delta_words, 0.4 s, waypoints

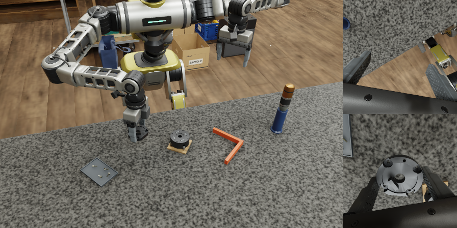R -114 731 783, 0 100 0, 30 0 95, 74. L 238 574 1019, 0 100 0, -86 0 51, 96. Base. Camera 842, 0 64 77, 100 -1 0

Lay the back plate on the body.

R right 112 down 7 away 45 cw 20 close 10 L right 0 B500500500
